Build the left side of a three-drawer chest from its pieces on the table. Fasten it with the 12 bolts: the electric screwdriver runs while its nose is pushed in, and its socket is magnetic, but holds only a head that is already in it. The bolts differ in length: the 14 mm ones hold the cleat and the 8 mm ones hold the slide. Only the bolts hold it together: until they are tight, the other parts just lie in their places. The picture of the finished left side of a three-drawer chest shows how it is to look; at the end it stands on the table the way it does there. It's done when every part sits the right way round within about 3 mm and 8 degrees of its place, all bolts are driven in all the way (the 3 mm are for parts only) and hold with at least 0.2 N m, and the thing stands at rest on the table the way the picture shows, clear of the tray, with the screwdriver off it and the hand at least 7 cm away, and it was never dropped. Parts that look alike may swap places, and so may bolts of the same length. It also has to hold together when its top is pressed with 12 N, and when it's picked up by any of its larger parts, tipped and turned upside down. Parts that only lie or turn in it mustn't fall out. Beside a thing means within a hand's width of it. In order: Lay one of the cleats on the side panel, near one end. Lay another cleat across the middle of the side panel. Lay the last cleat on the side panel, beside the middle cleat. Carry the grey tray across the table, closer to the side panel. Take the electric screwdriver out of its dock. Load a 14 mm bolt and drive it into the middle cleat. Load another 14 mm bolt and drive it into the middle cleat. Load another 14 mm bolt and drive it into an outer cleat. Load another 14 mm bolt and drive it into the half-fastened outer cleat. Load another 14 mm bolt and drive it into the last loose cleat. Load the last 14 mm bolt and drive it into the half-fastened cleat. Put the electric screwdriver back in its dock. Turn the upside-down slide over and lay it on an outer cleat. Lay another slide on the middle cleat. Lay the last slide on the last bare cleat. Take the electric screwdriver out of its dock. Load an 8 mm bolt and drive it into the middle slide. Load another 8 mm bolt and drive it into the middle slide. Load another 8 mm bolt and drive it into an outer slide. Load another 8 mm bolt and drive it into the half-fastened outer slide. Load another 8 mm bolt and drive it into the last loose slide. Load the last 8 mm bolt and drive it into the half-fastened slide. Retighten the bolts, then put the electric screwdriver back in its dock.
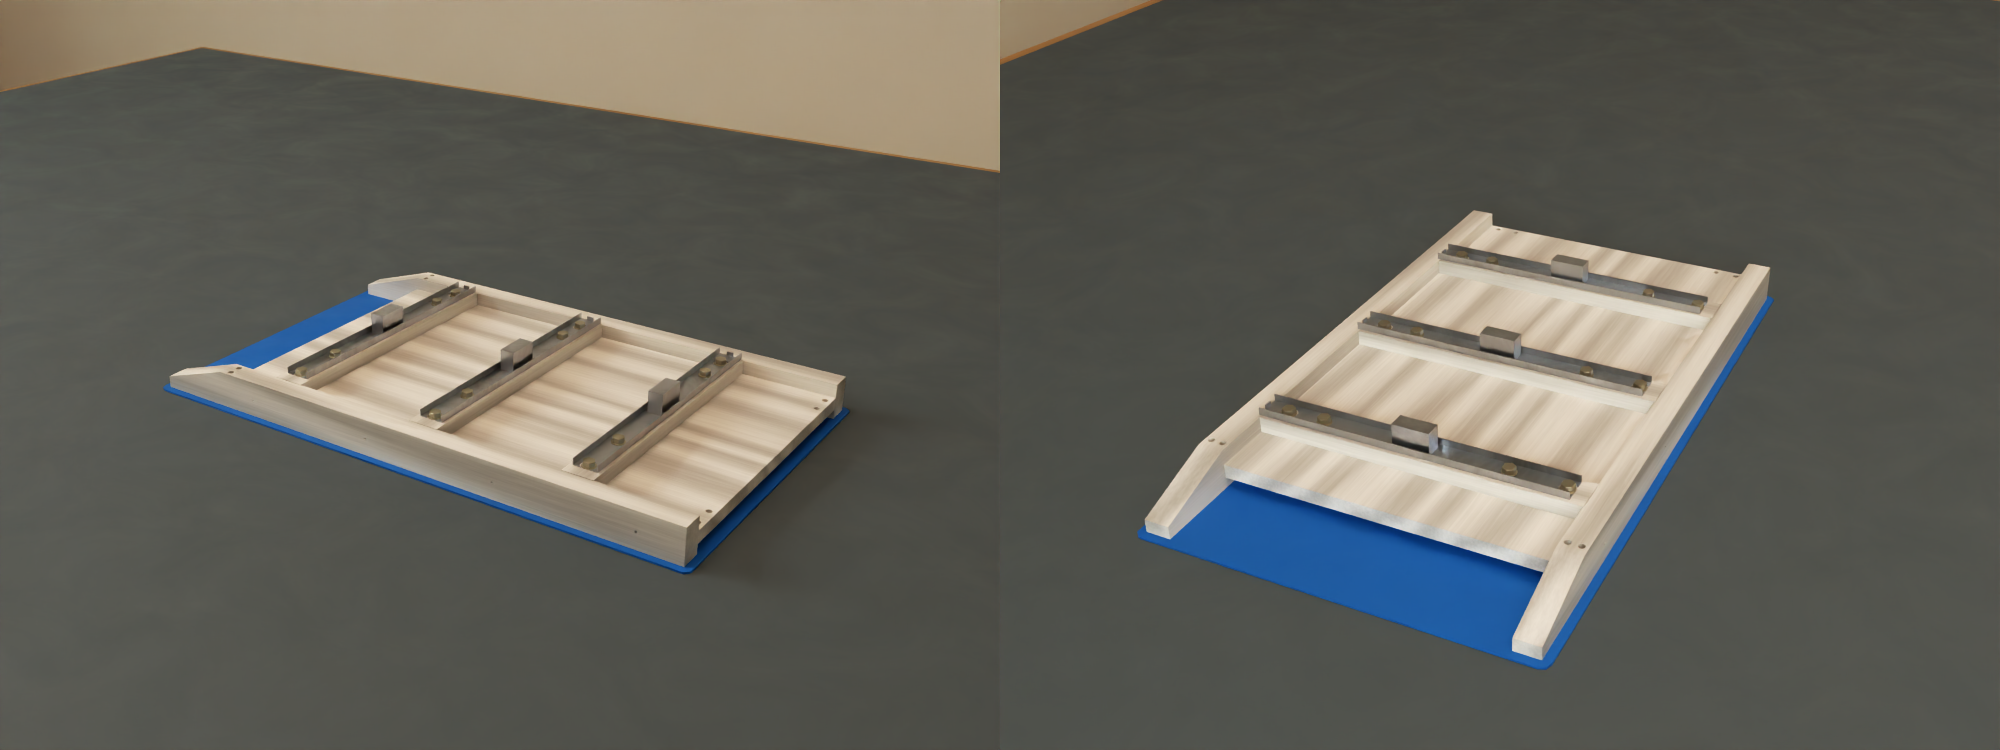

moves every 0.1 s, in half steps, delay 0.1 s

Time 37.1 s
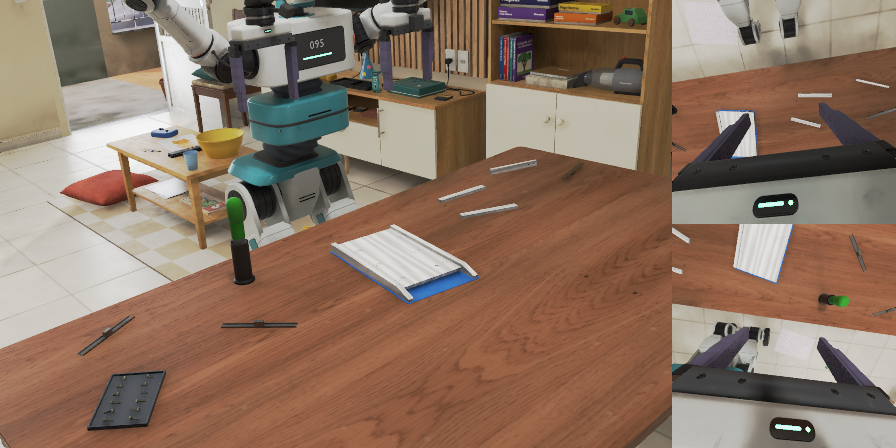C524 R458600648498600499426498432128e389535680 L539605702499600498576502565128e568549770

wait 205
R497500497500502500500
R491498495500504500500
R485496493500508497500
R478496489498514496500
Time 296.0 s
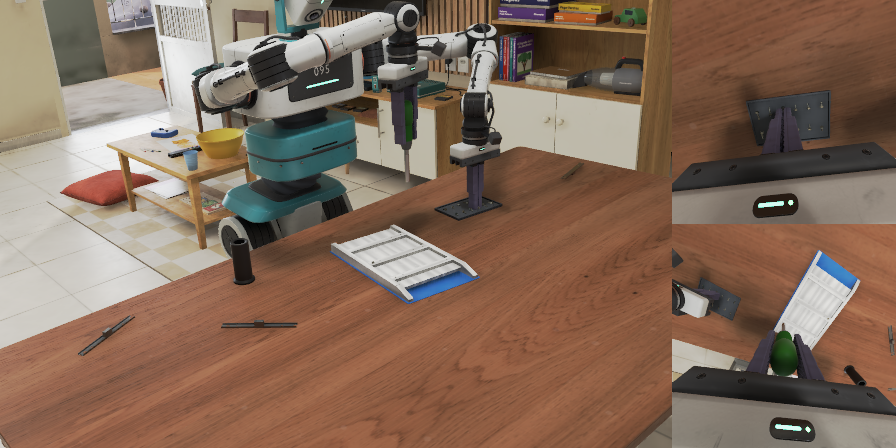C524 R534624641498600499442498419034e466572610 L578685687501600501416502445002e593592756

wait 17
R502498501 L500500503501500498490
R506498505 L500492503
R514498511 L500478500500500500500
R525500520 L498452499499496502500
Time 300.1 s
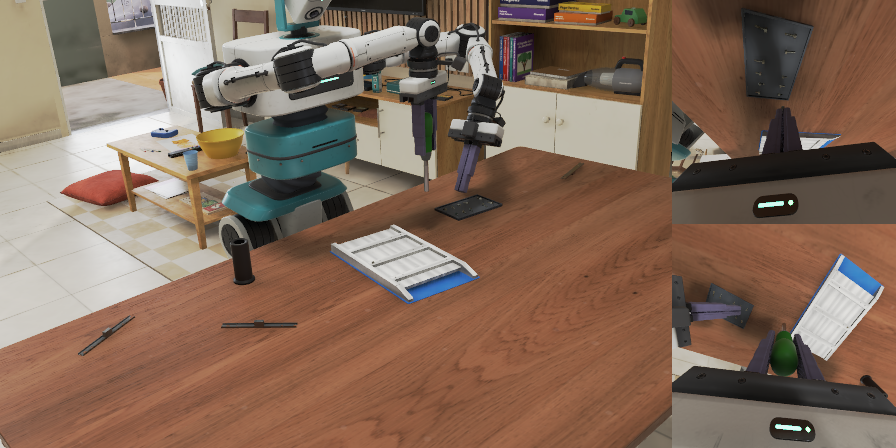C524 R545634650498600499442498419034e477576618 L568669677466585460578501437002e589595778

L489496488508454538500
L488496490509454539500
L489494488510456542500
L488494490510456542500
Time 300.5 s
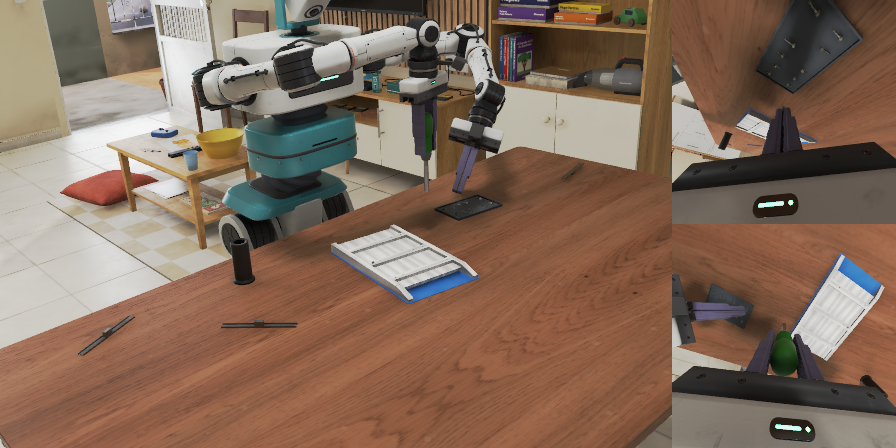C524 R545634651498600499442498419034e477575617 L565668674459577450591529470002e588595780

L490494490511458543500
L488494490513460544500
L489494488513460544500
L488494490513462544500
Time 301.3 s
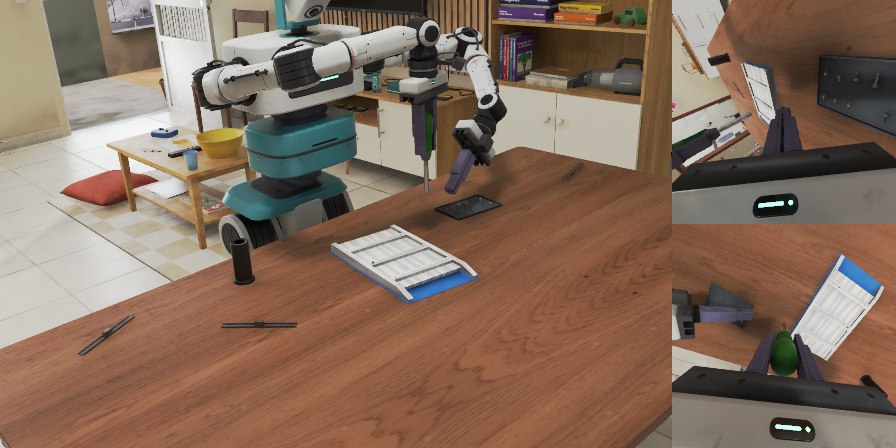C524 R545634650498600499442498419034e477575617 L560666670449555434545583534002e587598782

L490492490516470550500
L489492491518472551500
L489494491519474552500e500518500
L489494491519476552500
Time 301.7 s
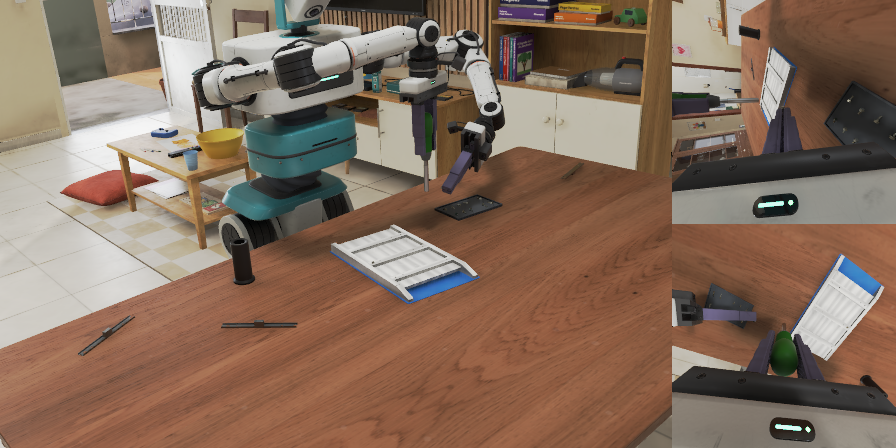C524 R545634650498600499442498419034e477575617 L557664667446544428502586551002e587600781

L488494490518478554500e496528502
L489492488519478555500e492536504
L489494491519480555500e489544507
L489494491521482553500
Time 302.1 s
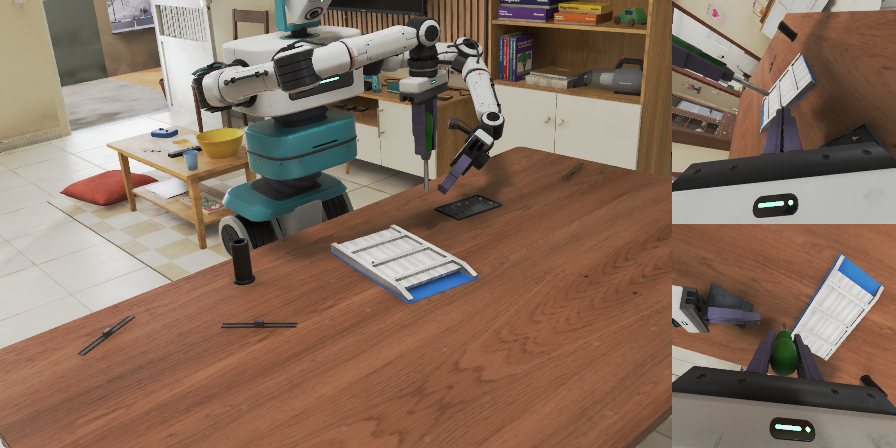C524 R545634650498600499442498419034e477575618 L555663665444534425464572559002e586606781

L490492490521484556500
L490492490521486556500
L489496488521488553500
L481498479519490549500
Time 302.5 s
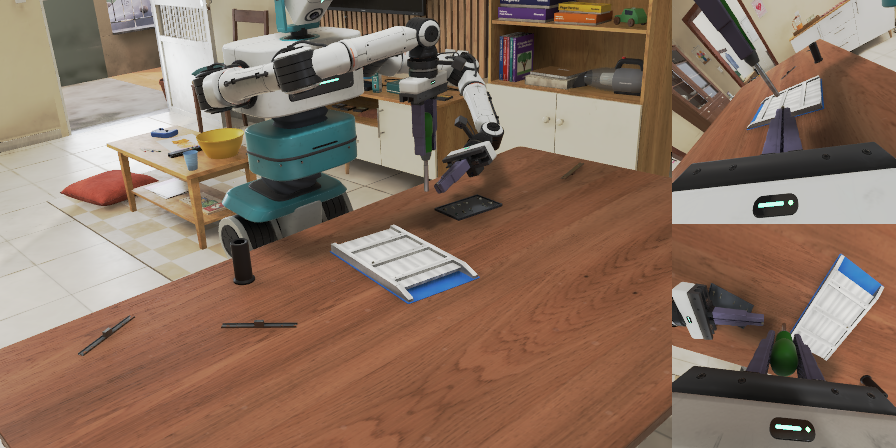C524 R545634650498600499442498419034e477576618 L553661663442522422431539561002e583616782

L474506468517492542500e486554483
L468514460510496529500e483560473
L469520459504498514500e483554470
L476516467
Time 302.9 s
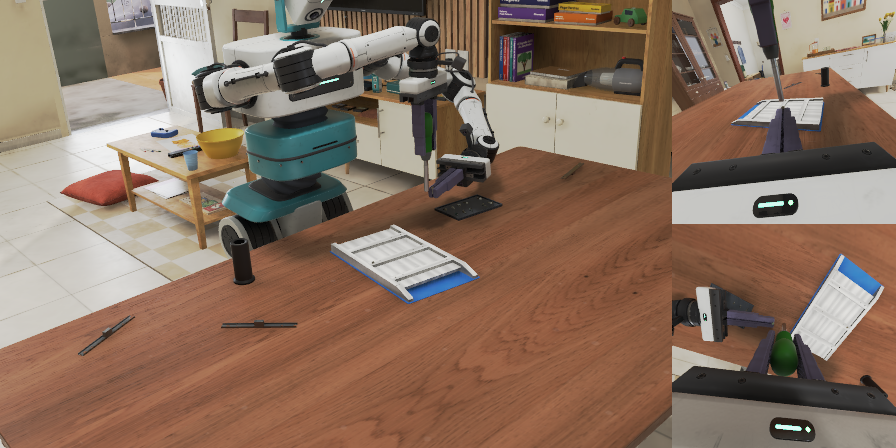C524 R545634650498600499442498419034e477576618 L547662656441511420420503560002e580628779

L483510480e492524488
L494504492
hold
L500500500500500500500
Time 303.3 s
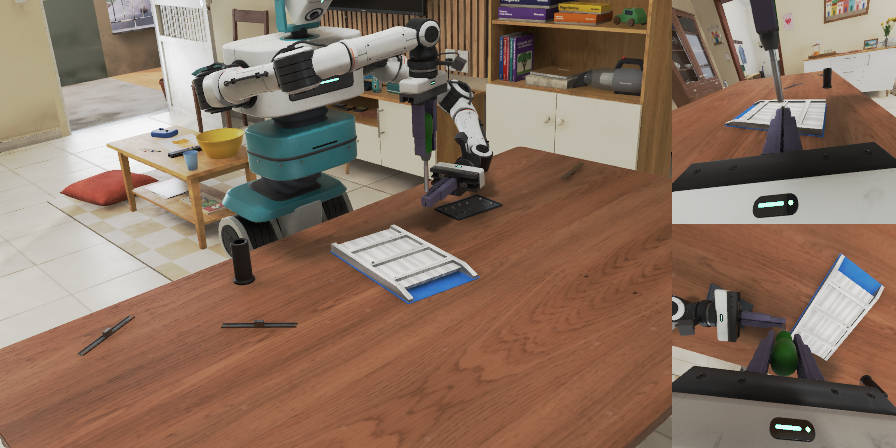C524 R545634651498600499442498419034e477576618 L543665651441511420419501559002e578634775

hold
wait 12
R500500500
R498506499
R496512499
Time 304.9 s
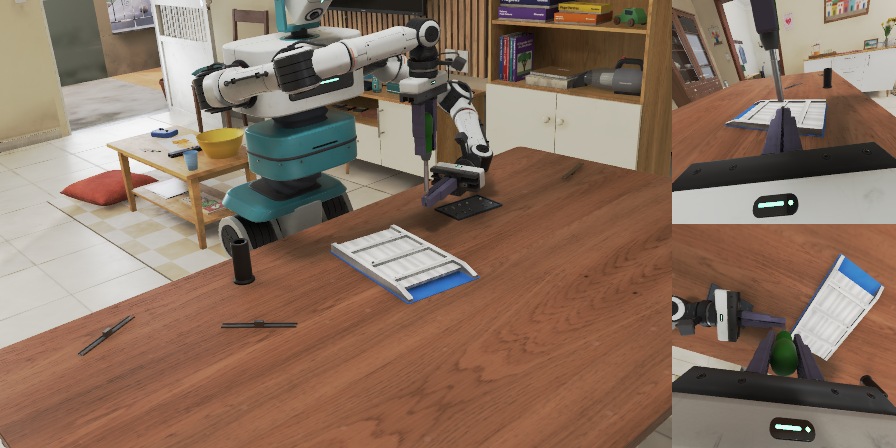C524 R545634650498600499442498419034e477576618 L543665651441511420419501559002e578634775

R496512499 L500498500
R498512499
R498508499
R498504499
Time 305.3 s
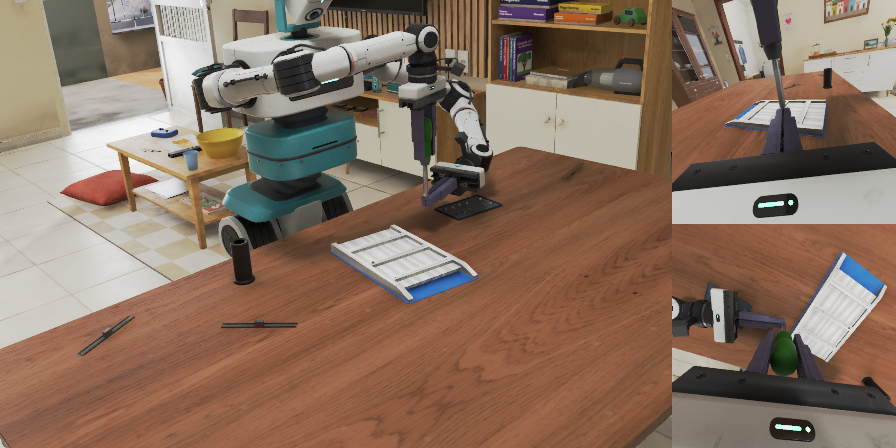C524 R545637650499600499442498419034e477577617 L543665652441511420419501559002e578634775

R500504497 L500498500
hold
R501502498
R502500501
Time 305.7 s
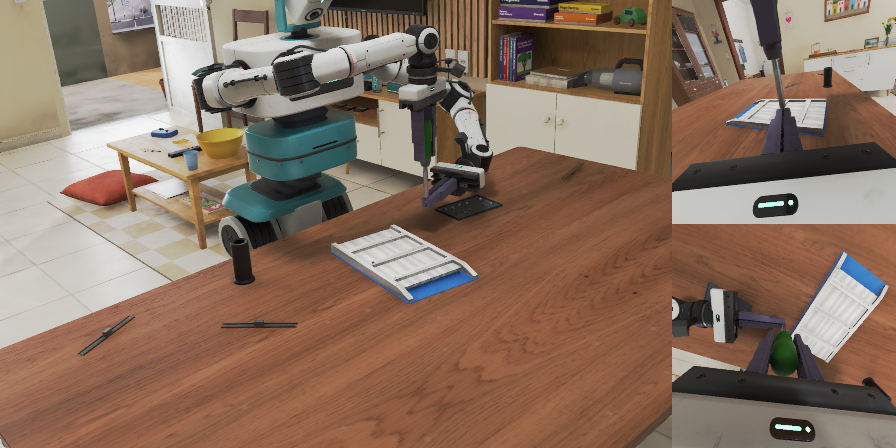C524 R545638650499600500442499419034e477578616 L543665651441512420419501559002e578634775

R500500503
R499502504
R497502503
R496502502
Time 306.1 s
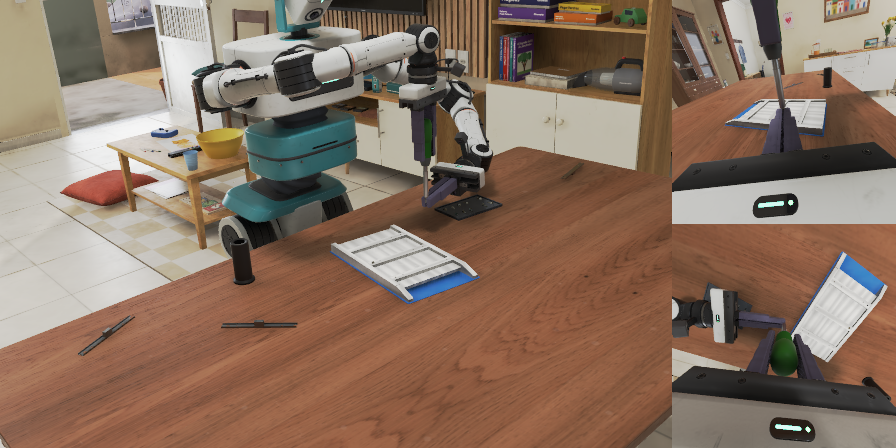C524 R545637651498600499441498419034e477578617 L543665652441511420419501559002e578634775

R496502499
R497504497
R498504496
R501502496
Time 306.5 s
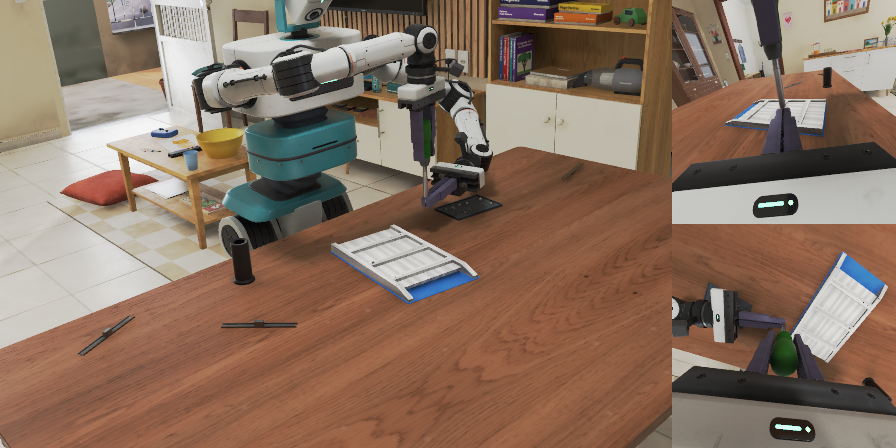C524 R544637650499600499442499419034e476578616 L543665652441512420419501559002e578634775

R501502498
R503504500
R500504500
R497506500
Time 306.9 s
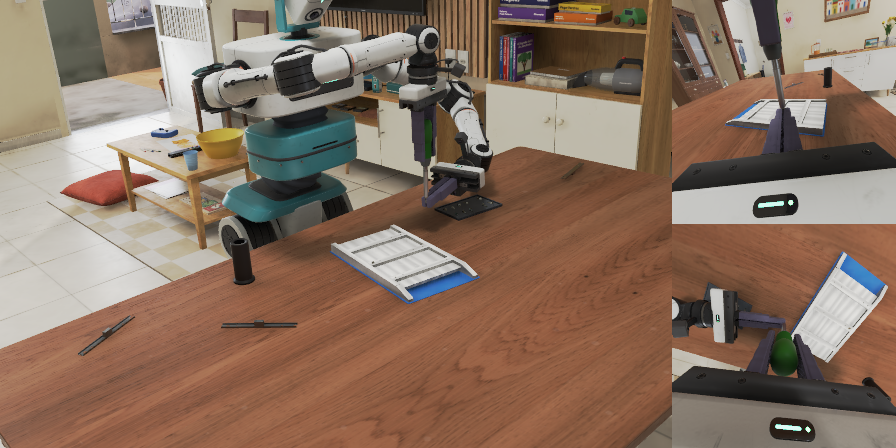C524 R545637650498600499442499419034e477578617 L543665651441511420419501559002e578634775

R497510500
R498514499
hold
hold
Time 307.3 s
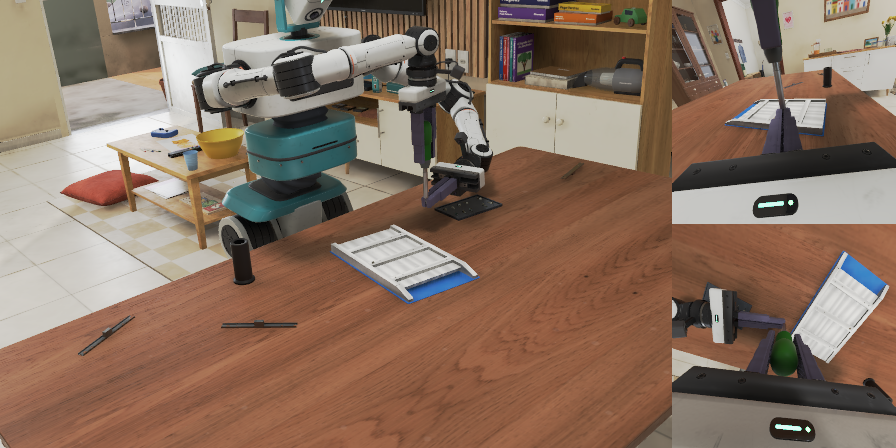C524 R545639650499600499442499419034e477578616 L543665652441512420419501559002e578634775

hold
R500504500
R500500500
R499494502
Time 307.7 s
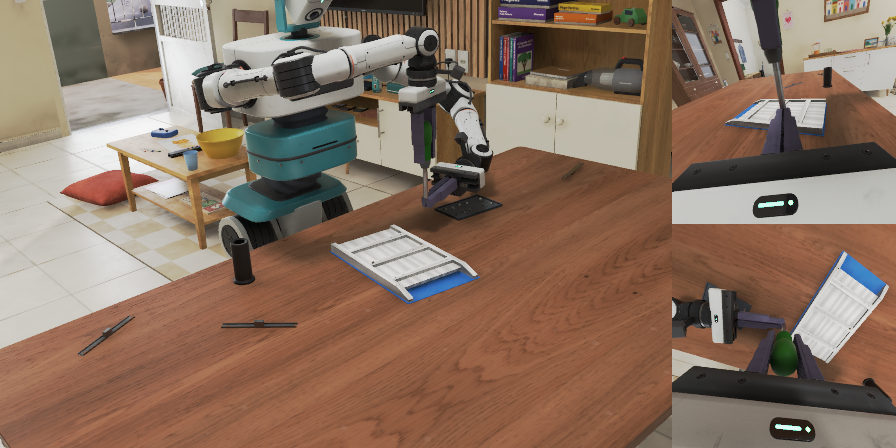C524 R545639650499600499442498419034e477578616 L543665652441511420419501559002e578634775

hold
hold
hold
hold
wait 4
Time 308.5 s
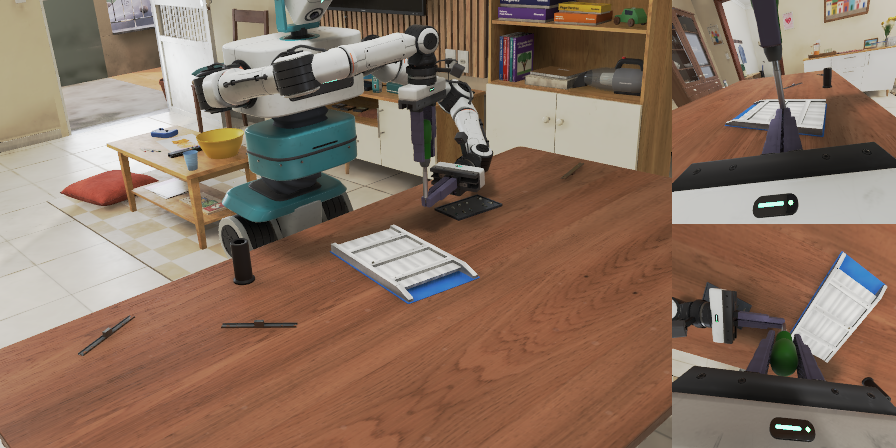C524 R544638650499600499442498419034e477578617 L543665652441511420419501559002e578634775

hold
L500498500500500500515
L500498500500500500509
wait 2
L500500500
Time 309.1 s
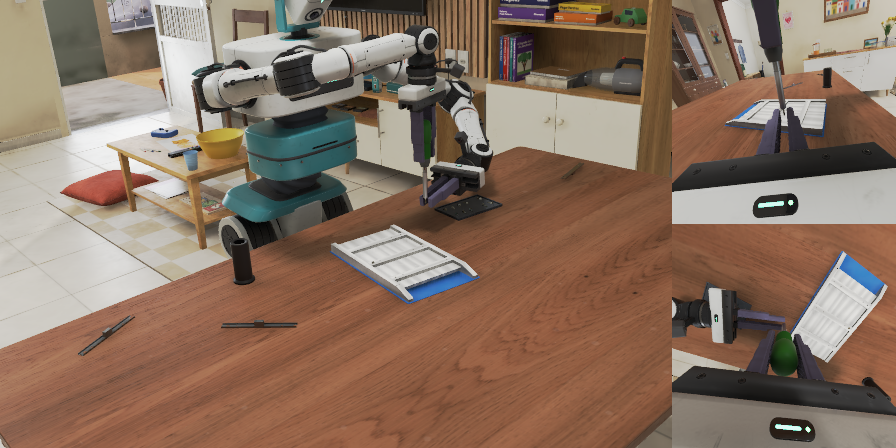C524 R544638650498600499442498419034e477578616 L543665651441511420419501559017e578633775

hold
R500494500
R500486500
R500478500
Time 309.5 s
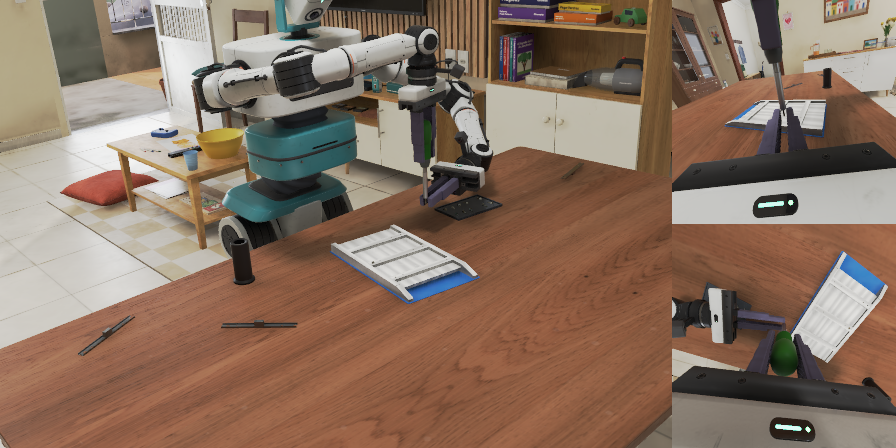C524 R544638650499600499442498419034e477578616 L543665652441511420419501559011e578634775

R502474501
R502478501
R500488500
R500494500
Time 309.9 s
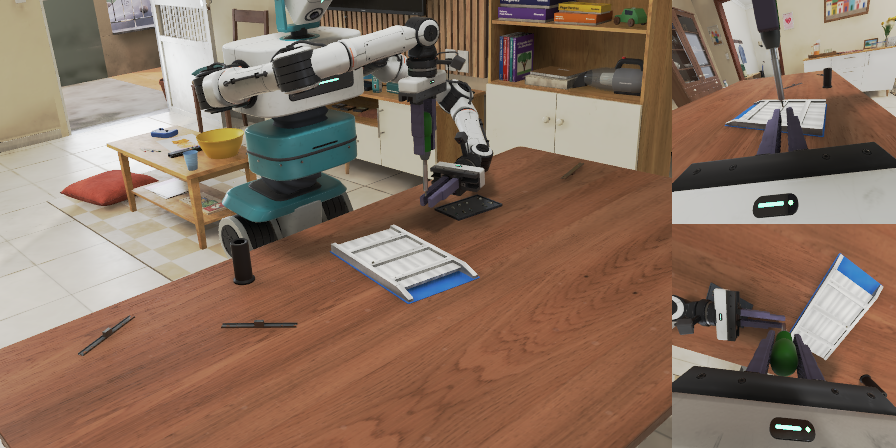C524 R545633650498600499442498419034e477576617 L543665652441511420419501559011e578634775

hold
hold
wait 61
R498500499
R498502493 L505498507
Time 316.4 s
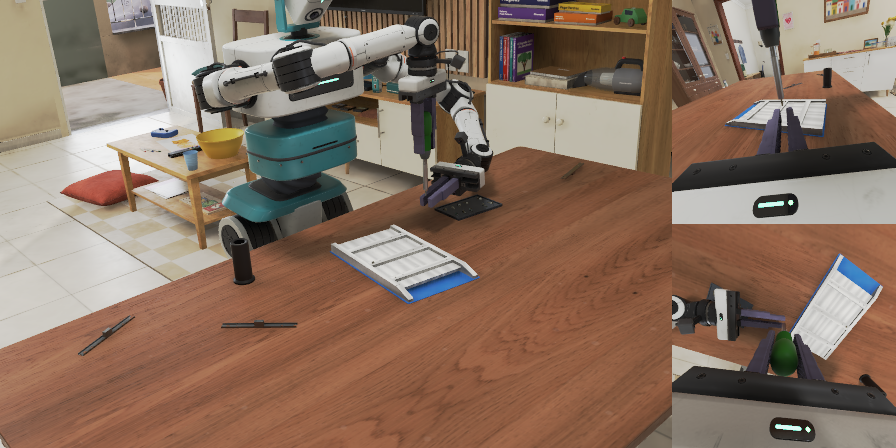C524 R545633650498600499442498419034e477576617 L543665652441511420419501559011e578634775

R497506482 L506498508503500500503e498498509
R494512466 L497502495511500493500
R490518450 L480506473519500487496e515490479
R485522433 L468510450522500482500
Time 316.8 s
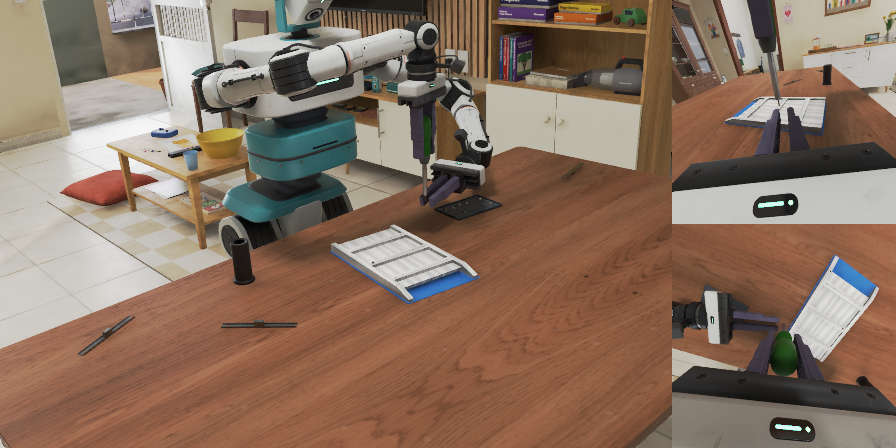C524 R544635645498600499442498419034e475577615 L543665651442518421419500559014e579632776

R484526422 L459512437527500480486
R486528423 L458510434527500480500
R488530430 L460512441522500482500
R492534450 L470520457517500486500
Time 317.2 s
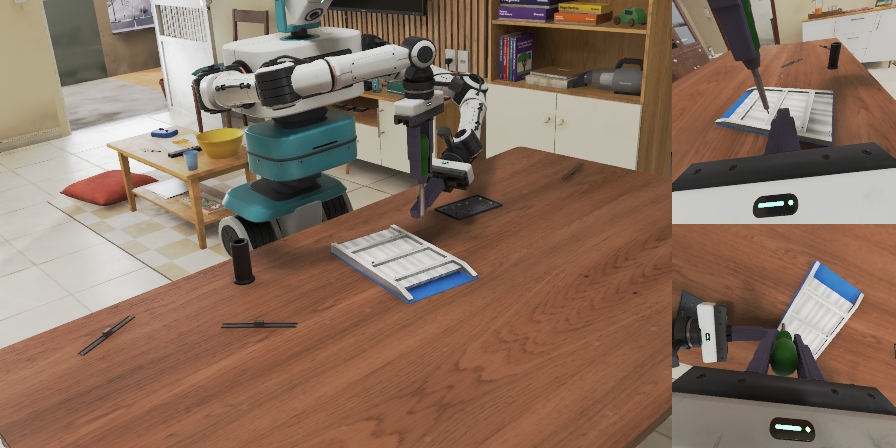C524 R540642628498600499442499419034e468581609 L534667637445540426420501560000e586626761

R496538471 L480530471510498490500
R497530487 L484538482
R500518497 L487540487e492516478
R500508500 L492534494
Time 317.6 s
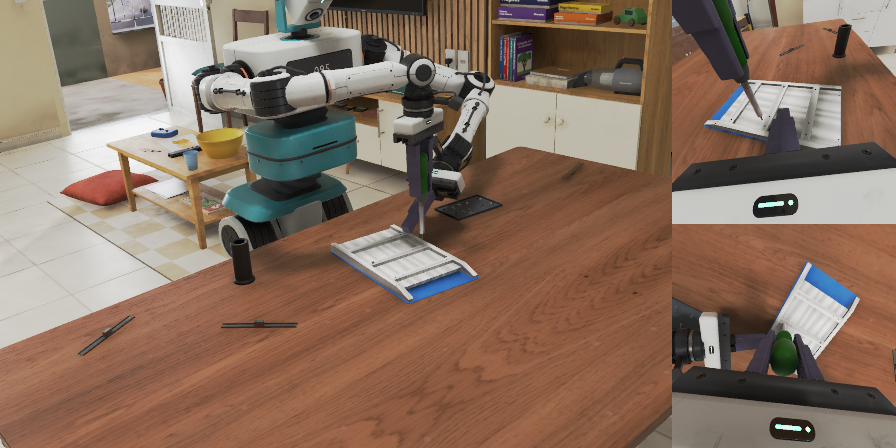C524 R539649623498600499442498419034e465585606 L529674631448547429420502559000e588623747

L495522496
L498510499
hold
hold
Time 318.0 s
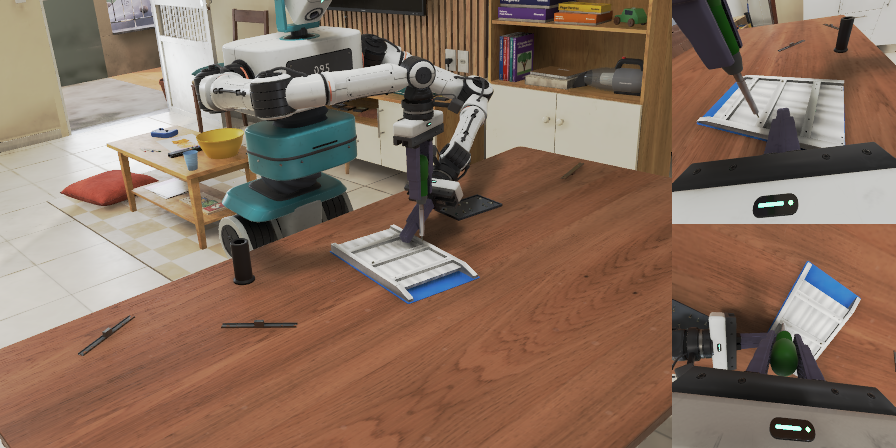C524 R539650623498600499442498419034e465586606 L528678630448547429419502559000e587625746

L500500500
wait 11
L500502500
L500506500502502501500
L500508500
L500508500
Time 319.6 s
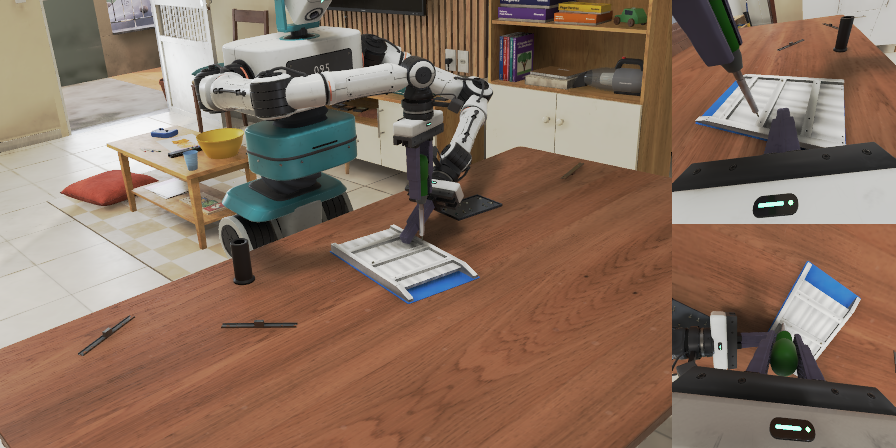C524 R539650623498600499442498419034e465586606 L528679630448548429420501560000e587626745

L500506500
L500506500
L500508500
hold
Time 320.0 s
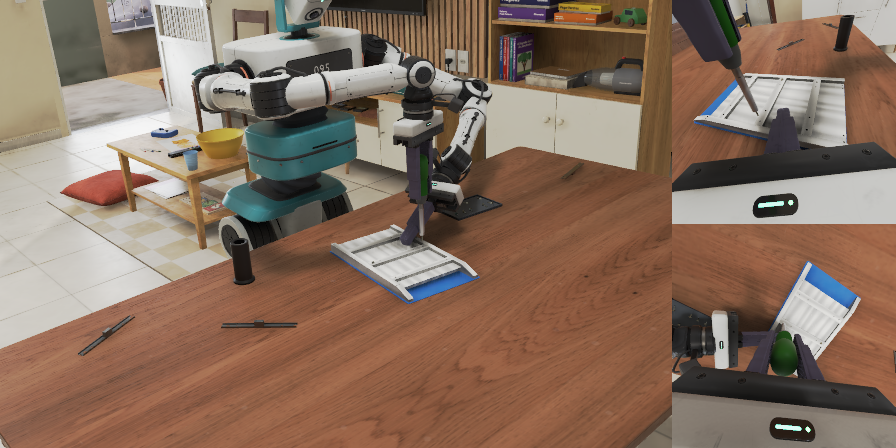C524 R539650623498600499442498419034e465586606 L528680630447547429420501560000e586627745

hold
hold
hold
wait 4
L500506503e487528513
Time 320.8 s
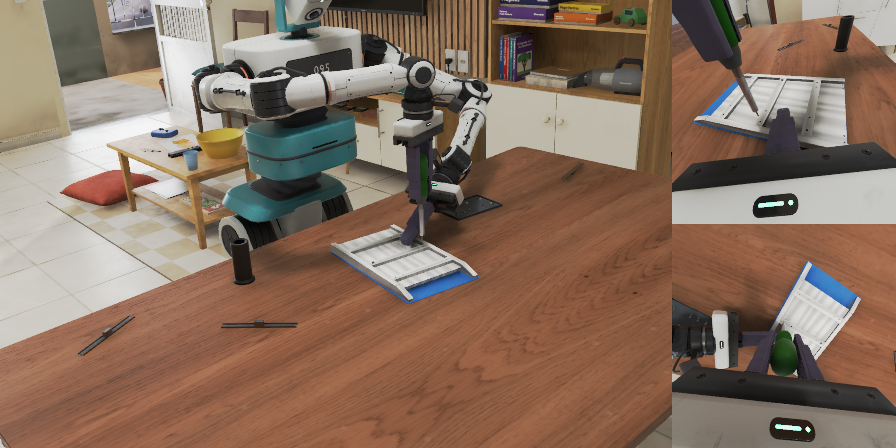C524 R539650623498600499442498419034e465586606 L528680630447547429420501560000e586628745

hold
hold
hold
R500502500
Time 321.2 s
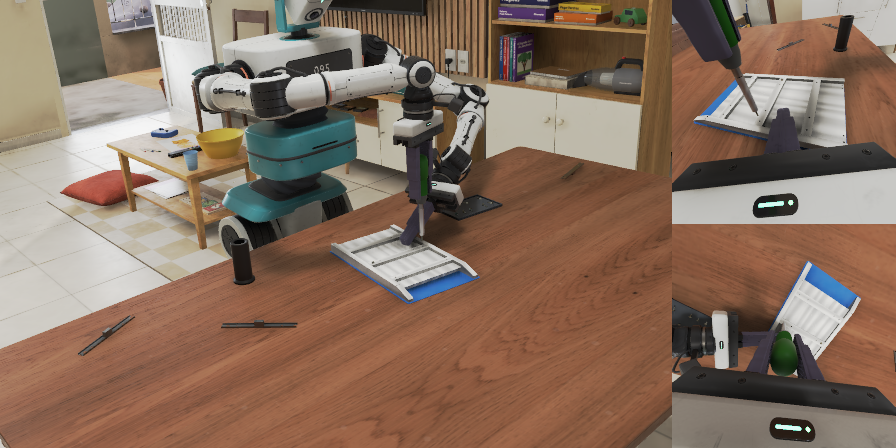C524 R539650623498600499442498419034e465586606 L528680630447547429420501560000e584631747

R502506501 L502508501
R502510501
R500512503
R499512502
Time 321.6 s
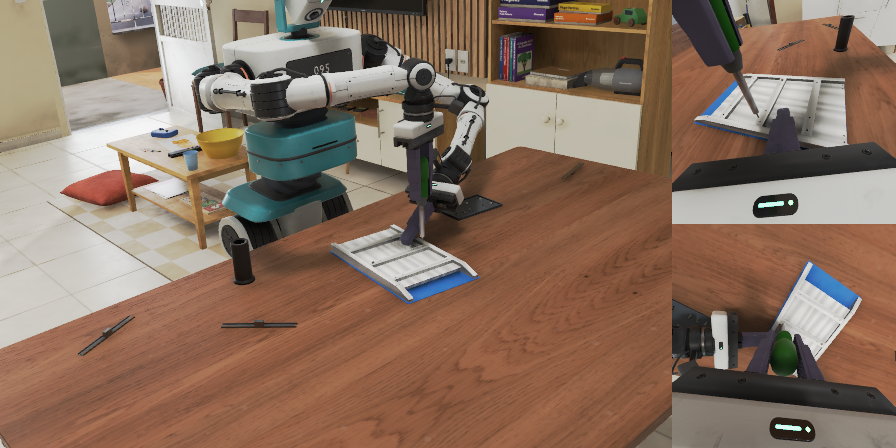C524 R539651623498600499442498419034e465586606 L528680630447547429420501560000e584631747

R500510500
R500508500
R500506500
R500506500
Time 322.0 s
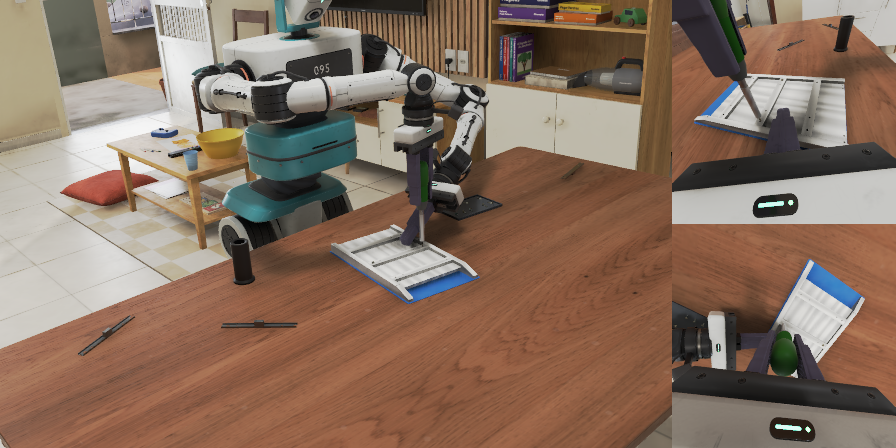C524 R539653623498600499442498419034e465588606 L528680630447547429420501560000e584631747

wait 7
R500504500
R500500500
R500498500
R501500498
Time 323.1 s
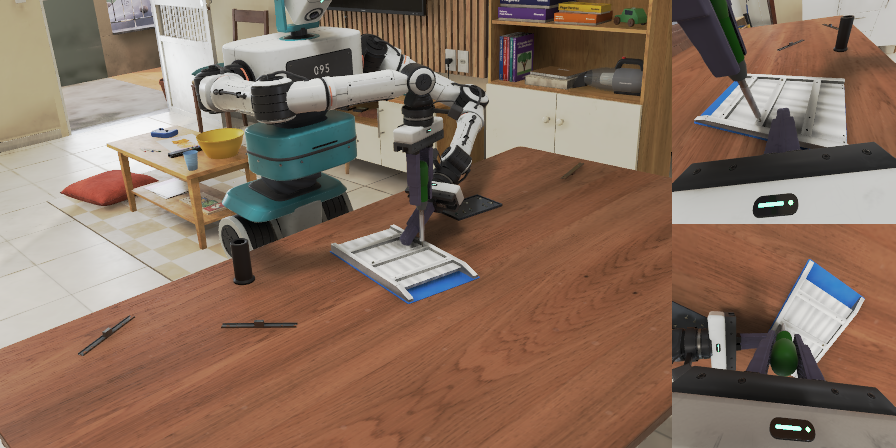C524 R539653623498600499442498419034e465588606 L528680630447547429420501560000e584631747

R504500498
R503500500
R500498503
R499498504
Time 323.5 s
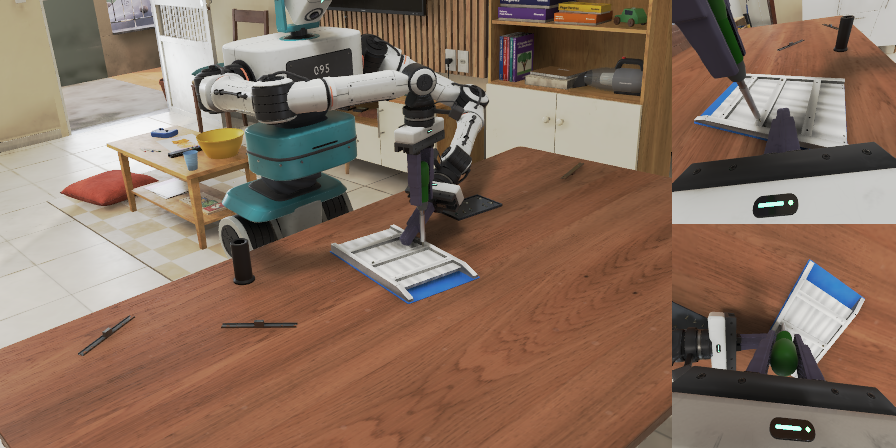C524 R540654623498600499442498419034e466588606 L528680630447547429420501560000e584631747

R497498503
hold
R496498499
R497500497
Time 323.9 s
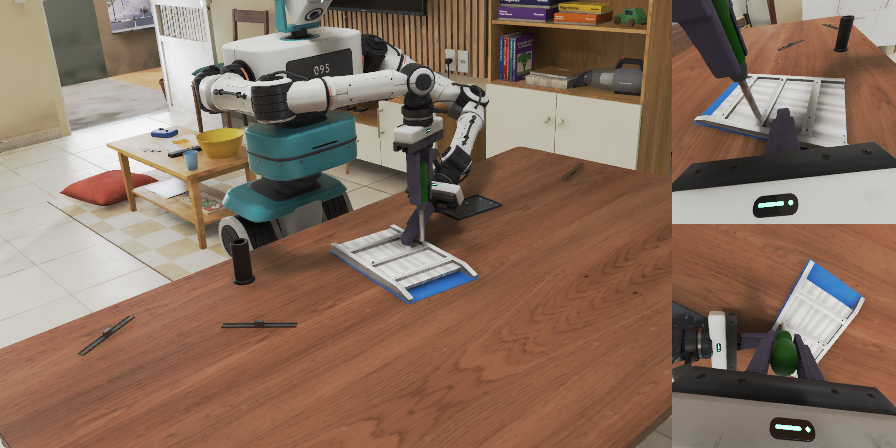C524 R539653623499600498442498419034e465588606 L528680630447547429420501560000e584631747

R498500496
R501500496
R504498498
R504498501
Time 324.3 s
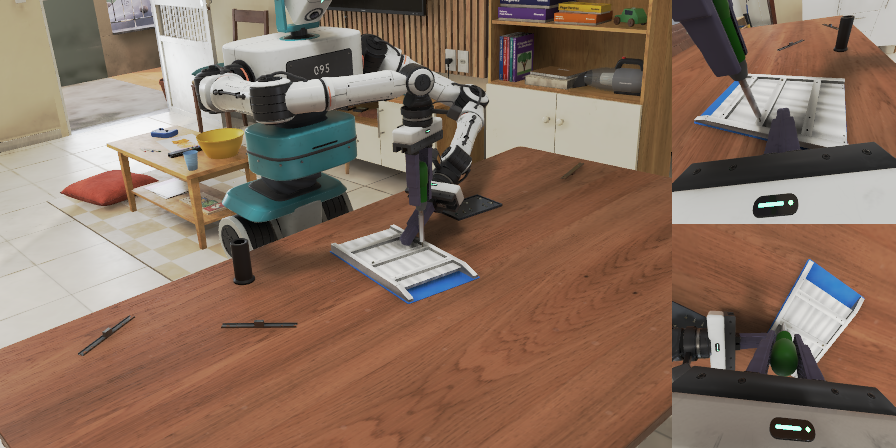C524 R539653623499600499442498419034e465588605 L528680630447547429420501560000e584631747

R503498503
hold
R499500502
R497502500
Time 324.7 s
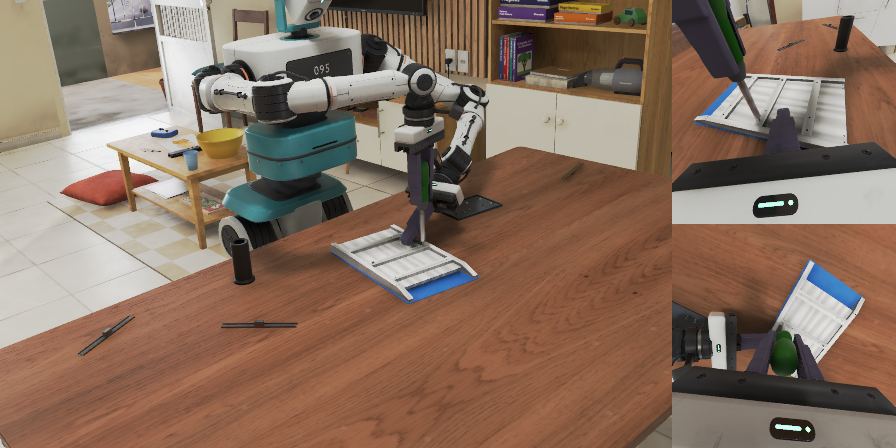C524 R540653623498600499442498419034e466588606 L528680630447547429420501560000e584631747

R497504500
R500502500
hold
hold
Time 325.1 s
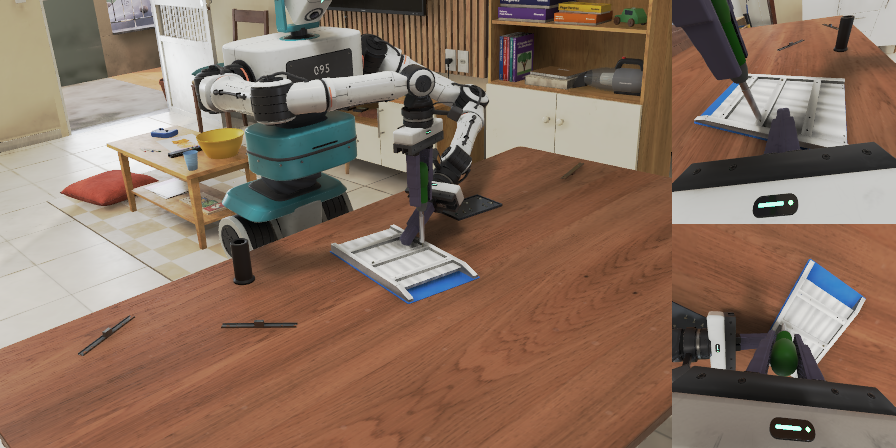C524 R539654623499600499442498419034e465588606 L528680630447547429420501560000e584631747

hold
hold
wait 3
R500502500
R500506500
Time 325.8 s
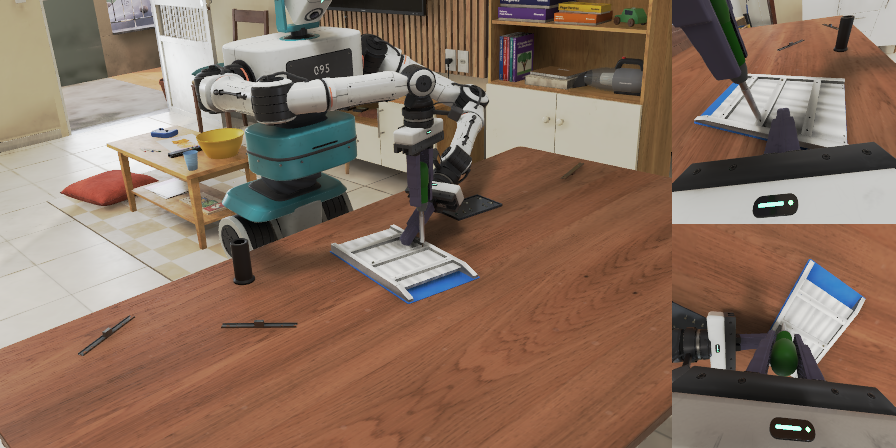C524 R539654623499600499442498419034e465588606 L528680630447547429420501560000e584631747

R500510500
R500508500502500501500
hold
R499504502
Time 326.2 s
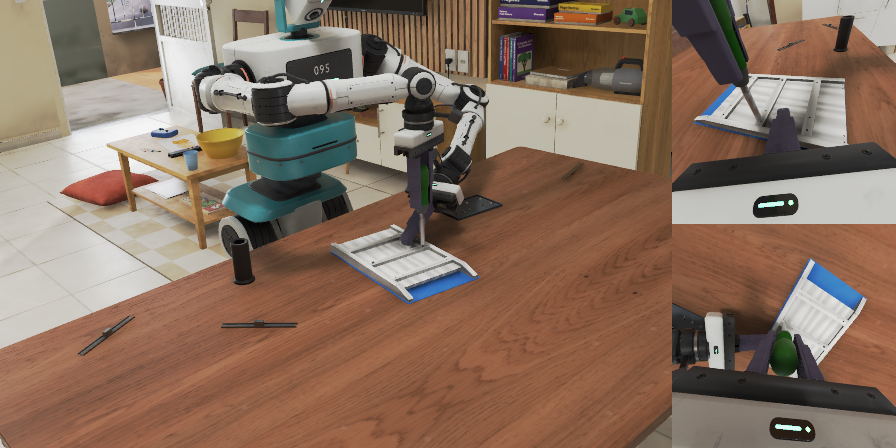C524 R539655623499600499442498419034e465589606 L528680630447547429420501560000e584631747

hold
hold
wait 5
R497506500
R499510502
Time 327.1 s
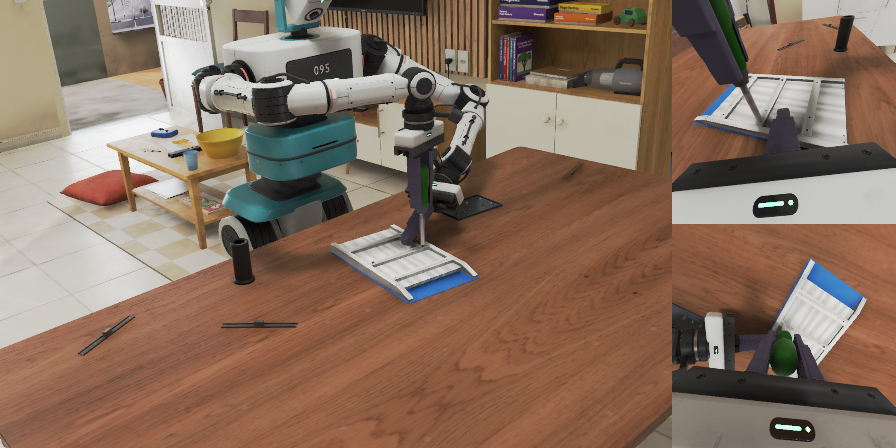C524 R540655623498600499442498419034e465589606 L528680630447547429420501560000e584631747

R500512500
hold
hold
hold
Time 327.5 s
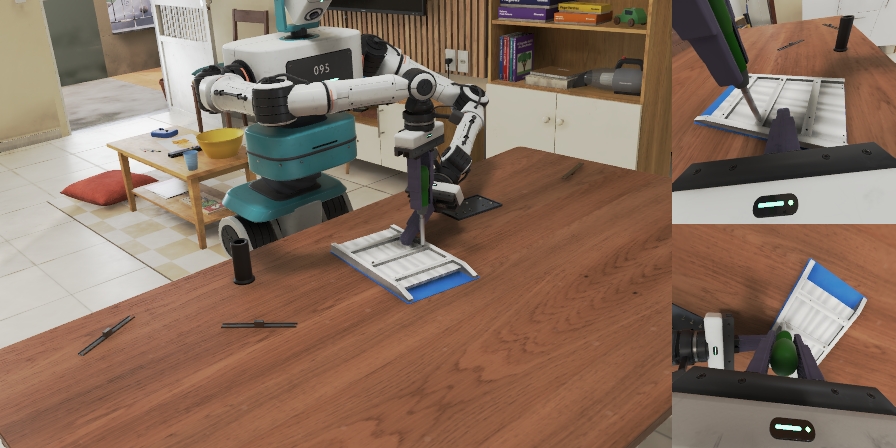C524 R540656623498600499442498419034e466589606 L528680630447547429420501560000e584631747

hold
R499510502
hold
hold
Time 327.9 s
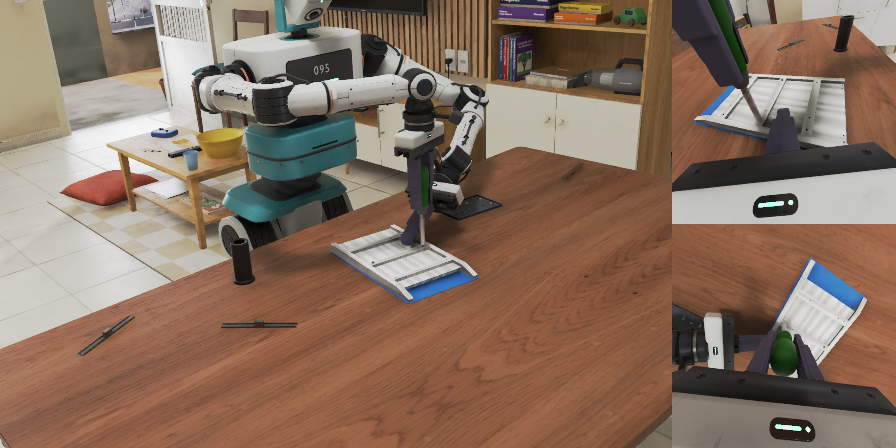C524 R540656623498600499442498419034e466589606 L528680630447547429420501560000e584631747

hold
hold
hold
hold
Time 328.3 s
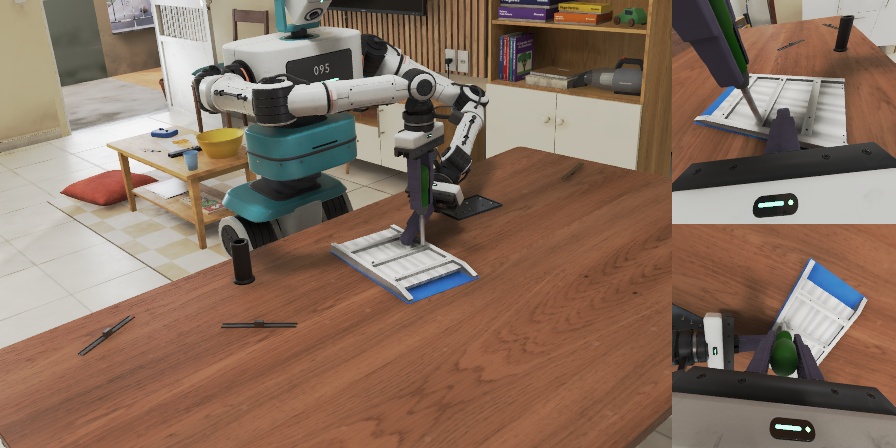C524 R540656623498600498442498419034e465589606 L528680630447547429420501560000e584631747

hold
hold
R499510502
hold
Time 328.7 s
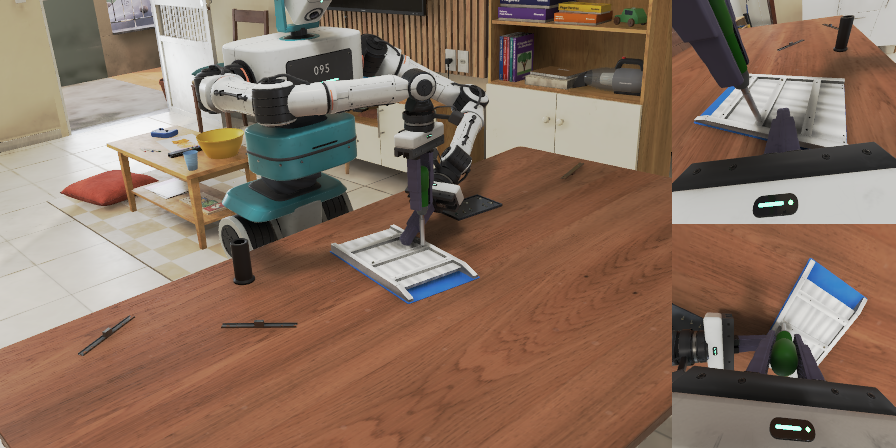C524 R540656623498600498442498419034e465589606 L528680630447547429420501560000e584631747

hold
hold
hold
hold
